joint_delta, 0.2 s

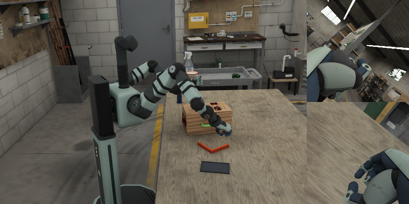R joints 145 19 -70 107 -57 -4 -2, 402 -522 143, 14 26 -96, 87 -50 0, 2, tips 15 29 90, 15 51 92, 5 37 62, -8 34 56. L joints 117 3 51 100 -52 41 10, 465 -206 362, -11 -95 30, -98 5 -22, 0, tips 33 -54 86, 16 -30 64, 5 -28 60, -8 -26 54. Torso joints 598. Base. Camera -539 -1699 892, 39 85 -34, 90 -43 -5

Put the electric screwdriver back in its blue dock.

R499501501498501500502499t500500500m500500500r500500500 L479489494486472499483500t496490494i500493479m500490485r500490487 B500500500
